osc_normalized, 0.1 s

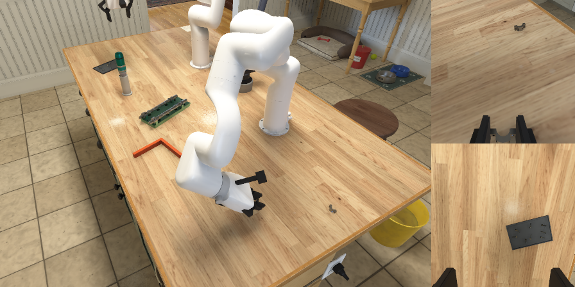R 422 -499 270, -1 0 -100, 100 9 -1, 89. L 382 641 53, -73 17 -66, 35 93 -15, 27. Camera 769 1074 771, -38 -65 -66, -87 50 0

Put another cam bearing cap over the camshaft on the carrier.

[0.000, 0.000, 0.000, 0.000, 0.000, 0.000, -1.00, 0.038, -0.112, 0.006, -0.054, -0.043, -0.091, 1.00]
